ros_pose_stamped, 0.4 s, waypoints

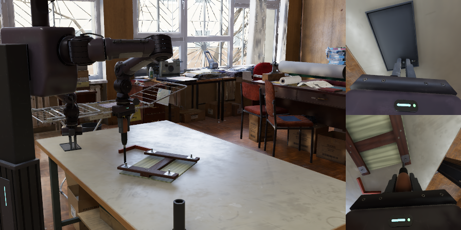R 353 -163 207, 0 0 -100, -100 0 0, 34. L 447 325 15, 0 0 -100, 73 -68 0, 12. Base. Camera -931 -1360 651, 80 57 -21, 58 -82 0
right_pose: {position: {x: 0.3533, y: -0.1634, z: 0.2071}, orientation: {x: -0.708, y: 0.706, z: -0.001, w: 0.001}}
right_gripper: {position: 0.0341}
left_pose: {position: {x: 0.4470, y: 0.3246, z: 0.0150}, orientation: {x: 0.916, y: 0.400, z: 0.002, w: 0.002}}
left_gripper: {position: 0.0115}
base: {forward: 0.0000, left: 0.0000, turn_left: 0.000}

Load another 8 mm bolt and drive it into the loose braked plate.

right_pose: {position: {x: 0.3544, y: -0.1662, z: 0.2072}, orientation: {x: -0.708, y: 0.706, z: 0.000, w: 0.001}}
right_gripper: {position: 0.0007}
left_pose: {position: {x: 0.4471, y: 0.3248, z: 0.0147}, orientation: {x: 0.916, y: 0.400, z: 0.002, w: 0.002}}
left_gripper: {position: 0.0116}
base: {forward: -0.0001, left: -0.0002, turn_left: 0.000}
